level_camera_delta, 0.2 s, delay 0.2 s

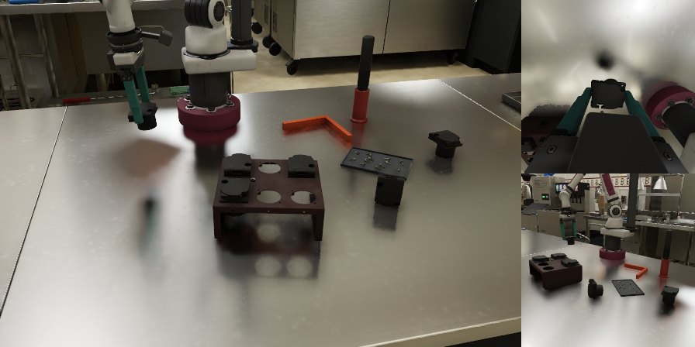R -254 406 957, 9 99 5, 4 -6 100, 61. Camera 531, 0 51 86, 100 -1 0

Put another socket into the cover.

R586482444495500497490
